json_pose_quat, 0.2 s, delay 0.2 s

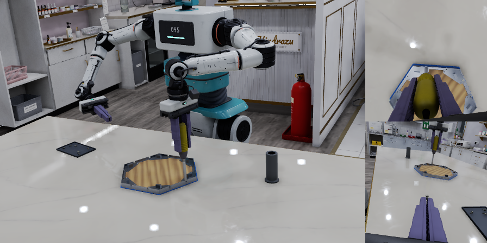R 363 -250 78, 17 96 -24, 99 -17 0, 2. L 502 359 141, 0 1 -100, 100 -1 0, 34. Base. Camera 1464 1358 721, -66 -68 -34, -70 71 -7
{"right": {"position": [0.363, -0.250, 0.078], "rotation": [0.398, -0.602, -0.507, -0.472], "gripper": 0.002}, "left": {"position": [0.502, 0.359, 0.141], "rotation": [0.003, -0.710, -0.705, -0.002], "gripper": 0.034}, "base": [0.000, 0.000, 0.000]}

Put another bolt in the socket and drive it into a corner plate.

{"right": {"position": [0.364, -0.250, 0.079], "rotation": [0.398, -0.603, -0.506, -0.472], "gripper": 0.000}, "left": {"position": [0.504, 0.358, 0.141], "rotation": [0.001, -0.942, -0.335, 0.001], "gripper": 0.024}}
